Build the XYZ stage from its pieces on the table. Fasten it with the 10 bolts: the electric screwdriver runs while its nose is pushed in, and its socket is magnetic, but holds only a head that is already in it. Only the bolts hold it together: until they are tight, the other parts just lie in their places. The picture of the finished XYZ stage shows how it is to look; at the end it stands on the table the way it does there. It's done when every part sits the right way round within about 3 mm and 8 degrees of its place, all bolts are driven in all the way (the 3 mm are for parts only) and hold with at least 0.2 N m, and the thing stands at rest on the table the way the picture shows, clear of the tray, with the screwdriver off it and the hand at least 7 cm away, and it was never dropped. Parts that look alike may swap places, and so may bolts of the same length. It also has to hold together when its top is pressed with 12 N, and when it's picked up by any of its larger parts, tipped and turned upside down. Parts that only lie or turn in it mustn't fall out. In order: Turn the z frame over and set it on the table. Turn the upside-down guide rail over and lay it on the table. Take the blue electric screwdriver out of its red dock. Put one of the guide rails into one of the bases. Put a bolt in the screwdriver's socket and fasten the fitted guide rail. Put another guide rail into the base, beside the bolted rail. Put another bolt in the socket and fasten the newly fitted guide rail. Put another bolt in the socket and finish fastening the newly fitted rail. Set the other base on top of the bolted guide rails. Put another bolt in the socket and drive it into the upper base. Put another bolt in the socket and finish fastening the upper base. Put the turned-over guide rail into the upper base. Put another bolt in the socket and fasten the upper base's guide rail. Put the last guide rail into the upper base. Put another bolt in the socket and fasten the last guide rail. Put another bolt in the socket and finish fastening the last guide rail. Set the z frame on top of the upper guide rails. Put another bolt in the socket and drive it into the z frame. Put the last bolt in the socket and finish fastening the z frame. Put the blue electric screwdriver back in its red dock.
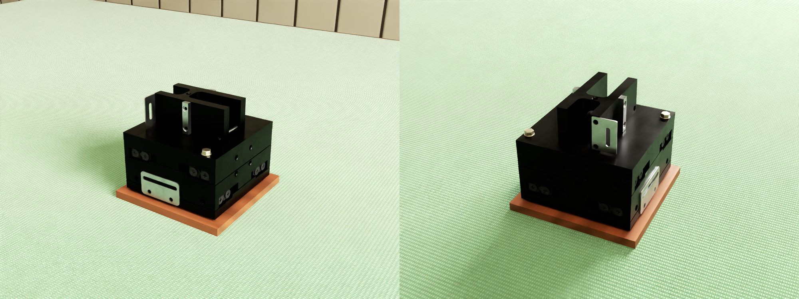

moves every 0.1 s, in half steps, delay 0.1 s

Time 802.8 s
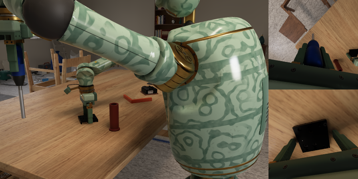C514 R444605522501600500464500593101e506526551 L417529419499600499494501600034e461494365

hold
R502498499498500501460
R502498499498500501460
R502498499500500500460
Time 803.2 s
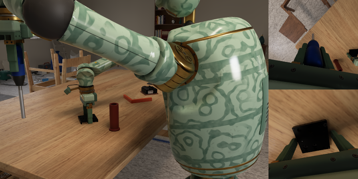C514 R444606522500600500464500593080e506526551 L417529419499600499494501600034e461494365

R500498500500500500490
R500498500500500500490
R502498499500500500490
R502498499
hold
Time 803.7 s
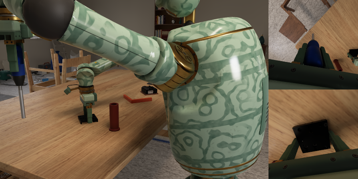C514 R444606522501600500463501593080e506526551 L417529419499600499494501600034e461494365

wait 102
R500496500
R500492500
R500484500
R500472500
R502454499
R503440497
